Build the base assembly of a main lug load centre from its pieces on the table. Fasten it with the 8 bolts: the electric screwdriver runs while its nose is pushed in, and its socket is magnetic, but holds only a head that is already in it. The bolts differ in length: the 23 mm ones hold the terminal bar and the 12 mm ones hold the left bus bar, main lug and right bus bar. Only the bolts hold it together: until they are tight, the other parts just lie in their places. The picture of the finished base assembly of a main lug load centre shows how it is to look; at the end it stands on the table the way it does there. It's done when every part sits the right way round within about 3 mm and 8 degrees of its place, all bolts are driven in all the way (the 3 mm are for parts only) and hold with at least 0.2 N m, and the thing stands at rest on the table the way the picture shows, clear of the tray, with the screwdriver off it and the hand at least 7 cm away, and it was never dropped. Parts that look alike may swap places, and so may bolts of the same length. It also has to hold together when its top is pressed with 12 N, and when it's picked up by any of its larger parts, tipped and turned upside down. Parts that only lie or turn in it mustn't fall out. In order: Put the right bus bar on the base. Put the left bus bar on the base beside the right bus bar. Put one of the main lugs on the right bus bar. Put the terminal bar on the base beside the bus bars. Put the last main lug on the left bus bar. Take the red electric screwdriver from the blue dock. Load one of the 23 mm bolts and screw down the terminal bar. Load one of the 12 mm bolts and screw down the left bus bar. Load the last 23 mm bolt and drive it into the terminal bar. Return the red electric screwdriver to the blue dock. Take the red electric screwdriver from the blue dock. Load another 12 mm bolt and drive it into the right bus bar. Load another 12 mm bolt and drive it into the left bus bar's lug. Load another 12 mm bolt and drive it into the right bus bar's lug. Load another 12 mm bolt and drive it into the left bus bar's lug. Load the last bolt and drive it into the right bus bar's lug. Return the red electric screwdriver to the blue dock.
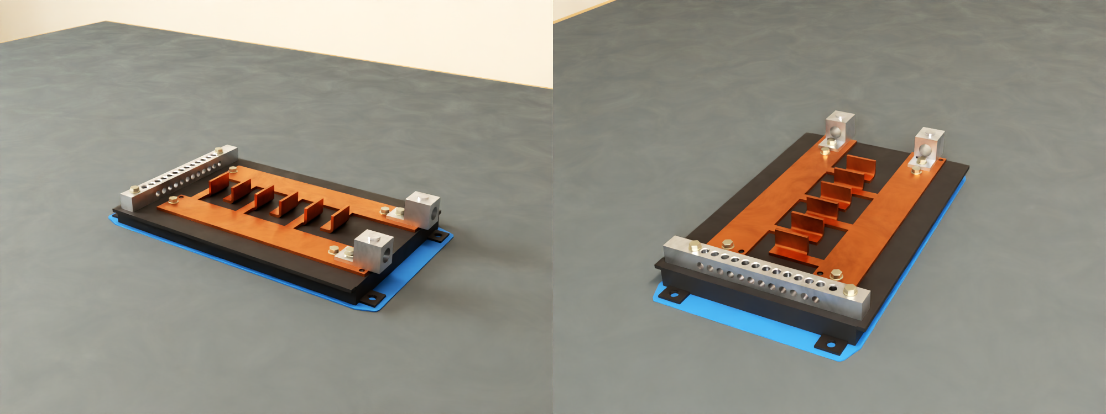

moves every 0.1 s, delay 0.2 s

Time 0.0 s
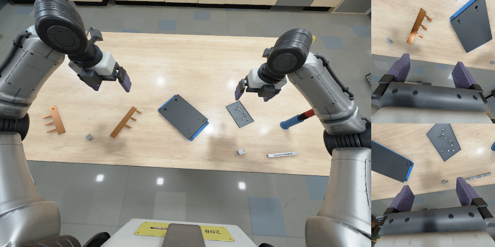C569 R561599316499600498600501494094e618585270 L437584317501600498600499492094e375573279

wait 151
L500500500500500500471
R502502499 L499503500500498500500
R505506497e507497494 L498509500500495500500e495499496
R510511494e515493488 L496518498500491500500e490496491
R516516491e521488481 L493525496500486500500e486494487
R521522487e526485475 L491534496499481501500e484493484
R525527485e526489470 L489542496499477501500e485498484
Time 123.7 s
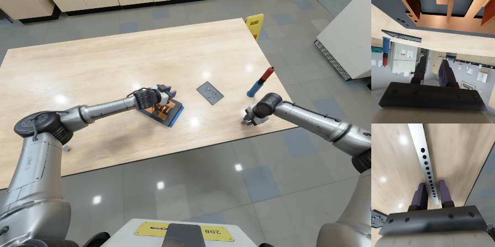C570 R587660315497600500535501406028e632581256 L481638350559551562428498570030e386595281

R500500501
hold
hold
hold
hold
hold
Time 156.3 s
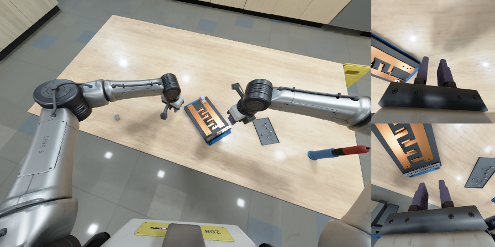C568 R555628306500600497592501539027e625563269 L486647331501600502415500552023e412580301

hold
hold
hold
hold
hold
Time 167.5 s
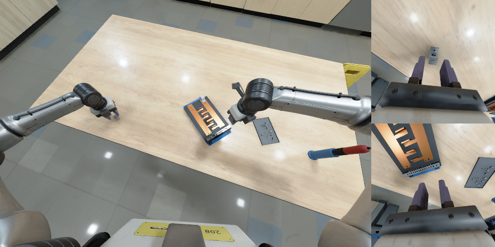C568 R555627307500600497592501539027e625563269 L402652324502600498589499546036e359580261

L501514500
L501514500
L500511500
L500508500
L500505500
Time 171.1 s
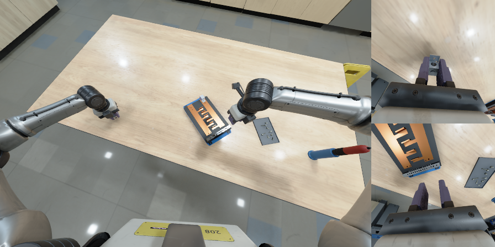C568 R555627307500600497592501539027e625563269 L403654324501600498590500544019e360582261

L534493506500528500500
L536496506500530500500e516499522
L538497506500532500500
L537498505500532500500
L537500505500533500500
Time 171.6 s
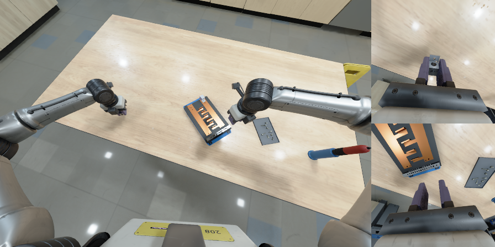C568 R555627307500600497592501539027e625563269 L417648327500600498600500503019e365581269

L537500506500532499500
L538499507500532500500
L537499507500532500500e525499523
L537500506500533500500
L536499506500533500500
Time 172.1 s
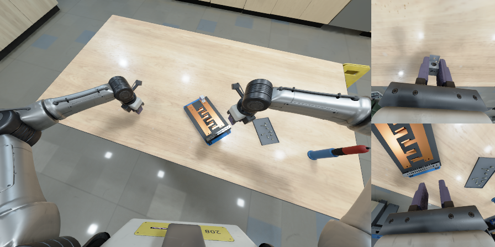C568 R555627307500600497592501539027e625563269 L437648331499600498584499446019e376583281

L535499505500532500500
L536497505500532500500
L537497505500532500500
L538497506500533500500
L537498506500533500500e531497517
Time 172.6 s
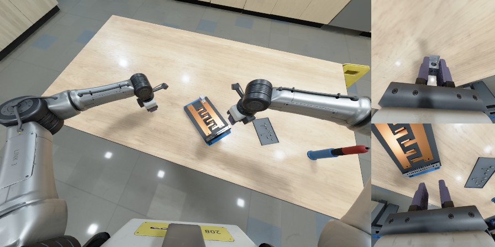C568 R555628307500600497592501539027e625563269 L457648334498600499538499407019e390584291

L538498506501533500500
L538498506501532499500
L538498506500532500500
L538498506500532500500
L539498506500532500500
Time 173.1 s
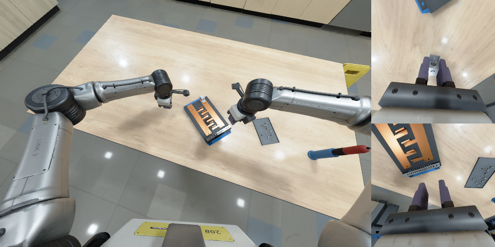C568 R555627307500600497592501539027e625563269 L478646337498600500478500402019e407583299

L538498505500532500500e536497509
L535500505500531500500
L530503505501527500500
L524508504500521500500
L518512502500515500500
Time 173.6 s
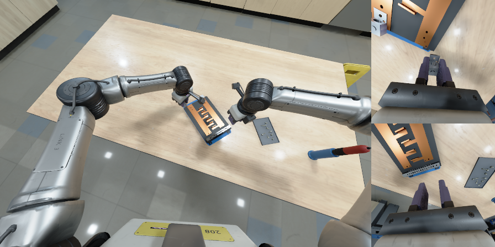C568 R555627307500600497592501539027e625563269 L497645339498600501431499427019e426582304

L510514502500509499500
L503514501501504499500
L499511501
L499507500
L500503500
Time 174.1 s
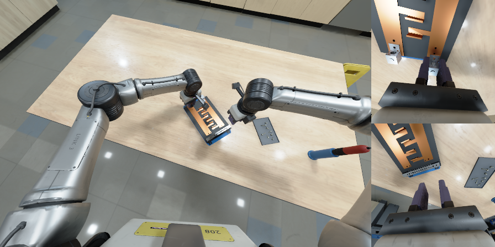C568 R555627307500600497592501539027e625563269 L507650341499600502413500451019e435586304

L500501500
hold
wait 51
L500501501
L500502501
L500502500
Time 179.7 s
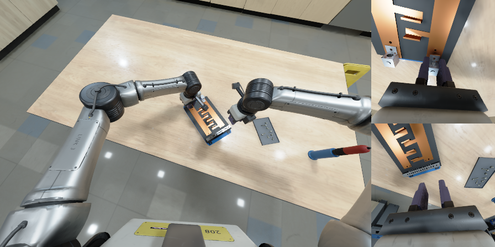C568 R555627307500600497592501539027e625563269 L507653341499600502413500451019e435587304

L500502500500500501500
L500503500
L500503500
L500502500
L500502500
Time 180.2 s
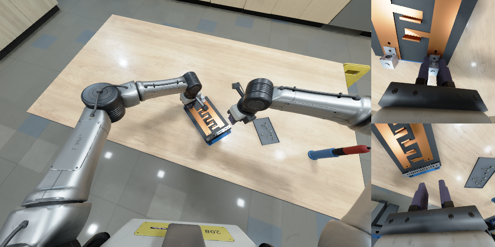C568 R555627307500600497592501539027e625563269 L507654341498600502413500452019e436588304

hold
L499501500
L500500499
hold
L502501499
L502501500
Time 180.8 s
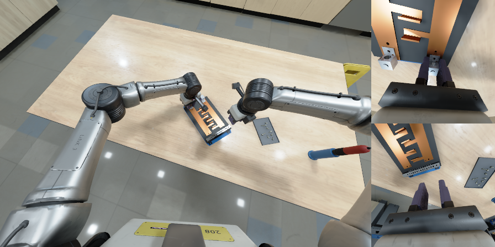C568 R555627307500600497592501539027e625563269 L507655341498600502413500451019e436588304

hold
L501501501
L500501501e501497500
L500501500
L500501500
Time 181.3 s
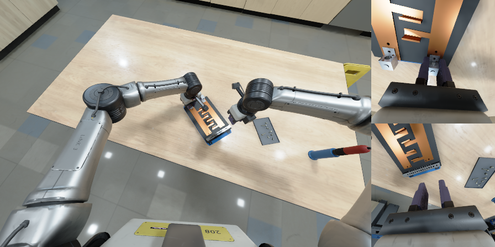C568 R555627307500600497592501539027e625563269 L507655341498600502413499452019e436588304

hold
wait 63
L500501500500501500515
L500501500500501500509
L500501500500500500500
hold
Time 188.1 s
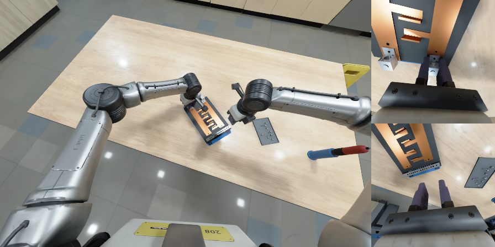C568 R555628307500600497592501539027e625563269 L507656341498600502412500452019e436588304

hold
hold
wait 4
L500498500
L500493500
L501487500
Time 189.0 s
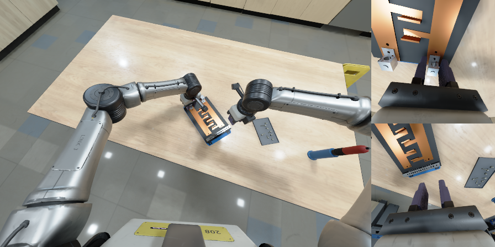C568 R555628307500600497592501539027e625563269 L507656341498600502412500452028e436588304

L501479500
L501474500
L500471500
L500474500
L499480501
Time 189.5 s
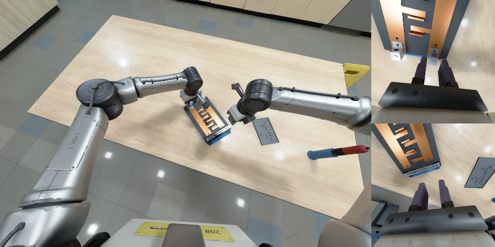C568 R555628307500600497592501539027e625563269 L507648341498600502412500452028e435584305

L499488500
L500494500
hold
L500500500
hold
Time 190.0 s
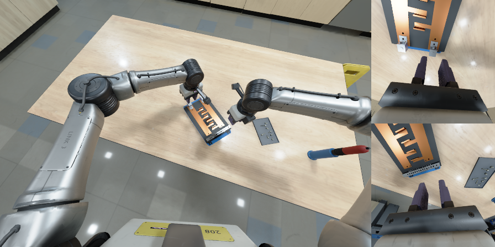C568 R555628307500600497592501539027e625563269 L507639341498600502412500452028e434579305

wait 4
R500496500 L500496500e501492501
R500488500e500488500 L500488500
R500480500e500480500 L500479500e500479500
R500475501e500474500 L500475501e500475500
R500472500e500471500 L500472500e501471500
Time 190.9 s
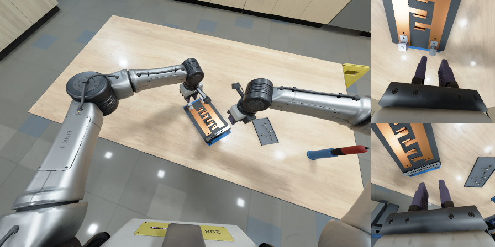C568 R555627307500600497592501539027e625562269 L507638341498600502412500452028e434577306

R500470500e500469500 L500470500e501469500
R500470500e500470500 L500470500e500470499
R500473500e500473501 L500473500e500474499
R500479500e500479501 L500479500e501479499
R500487500 L500487500
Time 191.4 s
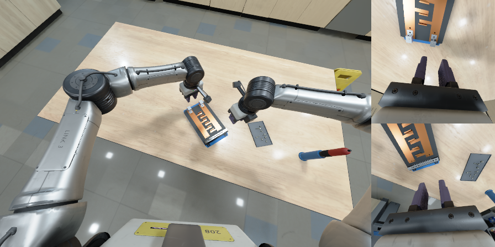C568 R559620306500600497592501540027e630555269 L511631340498600502413500451028e438571304

L500495499
R500499499 L500499499
hold
hold
hold
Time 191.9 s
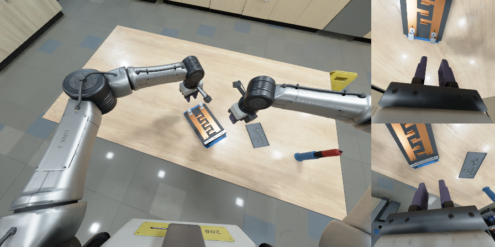C568 R557623305500600497592501540027e628559268 L509634339498600502413500451028e436575303

hold
hold
B500500499
B500500494
B501500486
B502499477
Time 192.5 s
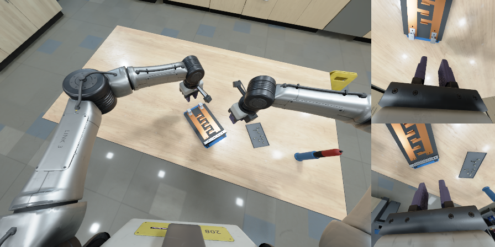C568 R557623305500600497592501540027e628559268 L509634339498600502413500451028e436575303

B503499469
B504500462
B504499455
B505499449
B506499443
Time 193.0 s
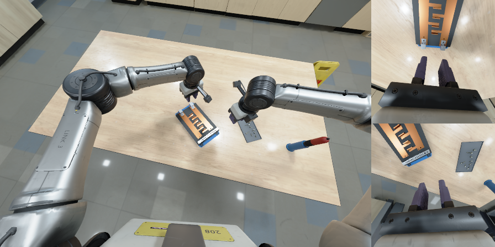C569 R560623306500600497593501538027e628559269 L512634341498600502412499453028e437575305

B507499437
B507500431
B507500427
B508500423
B509501420
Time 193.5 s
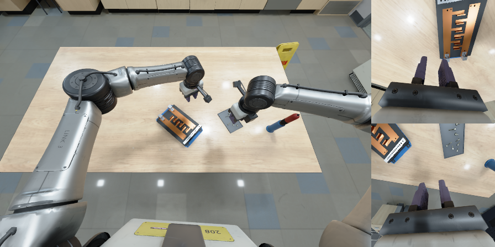C569 R558625304500600497593501537027e625561268 L511636340498600502411499454028e434576303

B509502418
B509502416
B509503415
B509504415
B509504416
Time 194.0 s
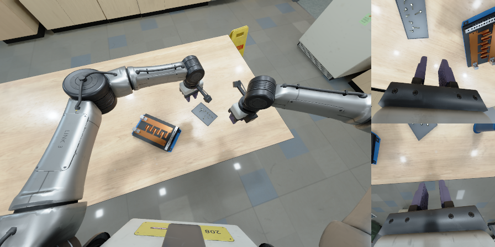C568 R558624302500600497594501535027e624560265 L511635338498600502411499455028e433575303

B509504418
B508504420
B507505423
B506505426
B505505431
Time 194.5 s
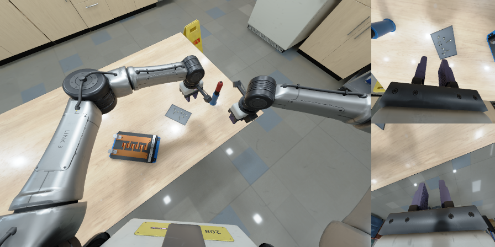C568 R552626301500600497594501535027e619562264 L506637338498600502410499455028e428578303

B504504436
B504504442
B504504448
B503504455
B502503462
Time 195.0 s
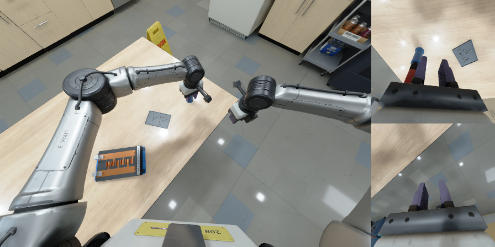C569 R558623302500600497593501537027e626559266 L510634338498600502412499453028e434575302

B501502470
B501501477
B501501485
hold
hold
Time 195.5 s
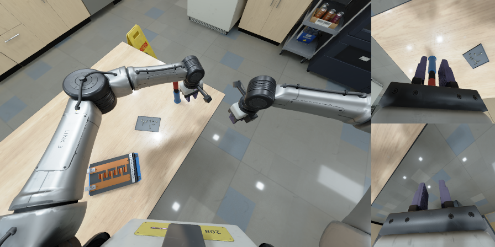C569 R556624304500600497592501538027e625560266 L508635339498600502412499452028e434576303

hold
hold
hold
hold
hold
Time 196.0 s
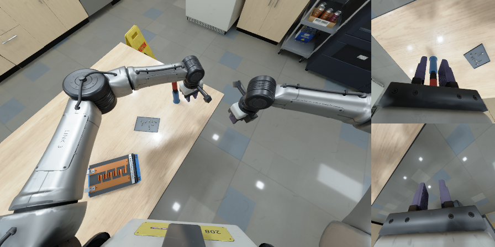C569 R555624304500600497592501539027e625560266 L507635339498600502412500452028e434576303

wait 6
L499497501500499500536
L497492502500498500500
L495484505500495500500
L492476509500492500500
L488469513500487500500
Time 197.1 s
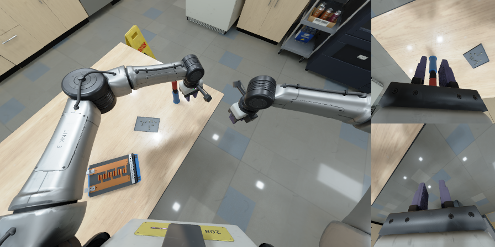C569 R555624304500600497592501539027e625560266 L507634339498600502413500451033e433575303

L484465516500483500500
L480469521500478500500
L477479526500474500500e493487499
L475492529500472500500
L475504530500472500500
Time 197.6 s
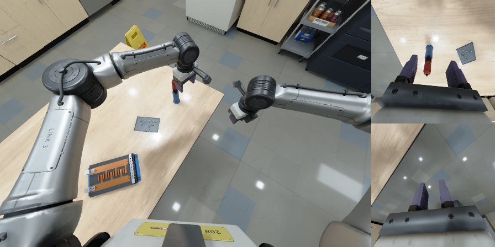C569 R555624304500600497592501539027e625560266 L499618347498600502429500429064e429567303

L477515527500475499500
L482518521500481500500
L488517514500487500500
L494513507500493500500
L497508503
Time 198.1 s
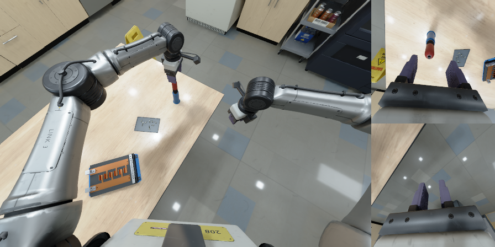C569 R555625304500600497592501539027e625561266 L487622361498600500469499405064e429570303

hold
hold
hold
hold
hold
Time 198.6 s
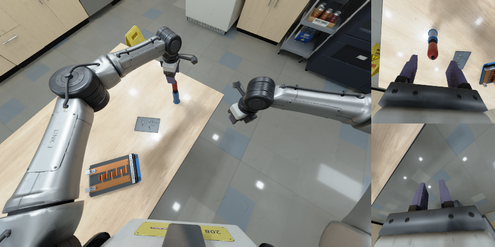C569 R555625304500600497592501539027e625561266 L485626363498600500475499403064e429572303

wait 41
L500500500500499500492
L500503500
L500506500
L500511500
L500516500
L500521500
L499525500
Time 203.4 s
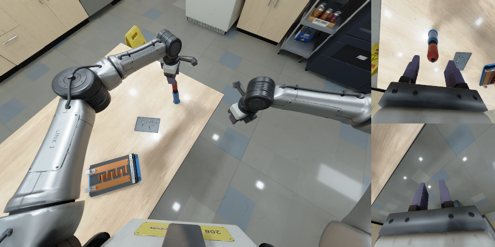C569 R555625304500600497592501539027e625561266 L485629363498600500475499403056e429574303

L499525500
L500522500
L501517500
L501511500
L500506500
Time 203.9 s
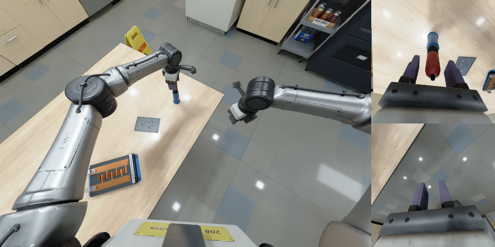C569 R555625304500600497592501539027e625561266 L485641364498600500475499403056e431581302

hold
hold
L500500500500500500460
L500500500500500500460
L500500500500500500460
L500500500500500500460
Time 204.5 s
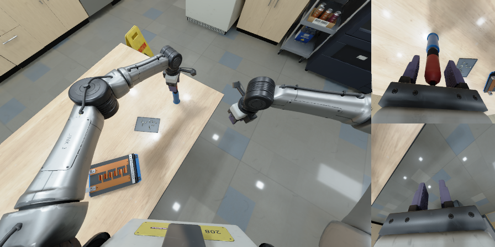C569 R555625304500600497592501539027e625561266 L485643363498600500475499403056e432583302

L500500500500500500460
L500500500500500500465
hold
hold
hold
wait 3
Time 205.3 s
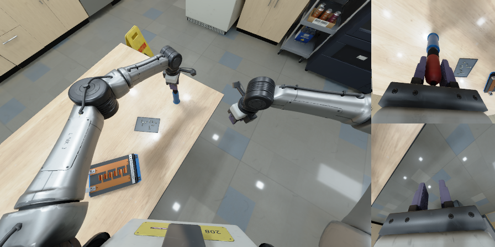C569 R555625304500600497592501539027e625561266 L485643364498600500475500403030e432583302

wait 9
L500499500
L500495499
L499489499
L499481500
L499474501e495483502
L499467501
L499461501
L500459500
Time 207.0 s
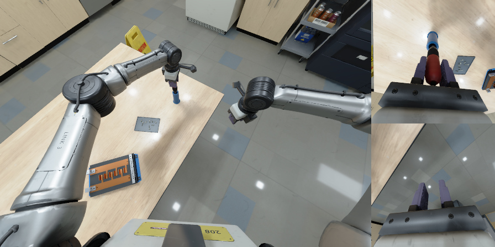C569 R555625304500600497592501539027e625561266 L485638363498600500475499403030e430578303

L501461500
L501467500
L501473500e500483500
L500481500
L500488500
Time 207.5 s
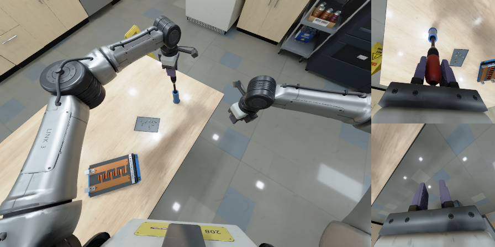C569 R555624304500600497592501539027e625560266 L485616363498600500475499403030e428568303

L500495499
hold
L500499501
hold
hold
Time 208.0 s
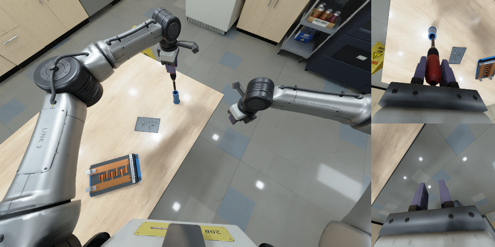C569 R556625306500600497592501540027e626560270 L485611364498600500477499403030e429564303

hold
B500500501
L500499500 B500500506
B500500515
B500500524
B500500533
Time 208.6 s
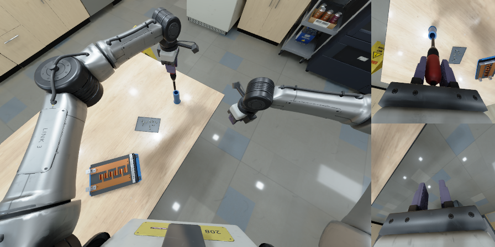C569 R556625306500600497591501541027e626560270 L484611364498600500477499403030e429564303

B500500542
B500500551
B500500558
B500500564
B500500569
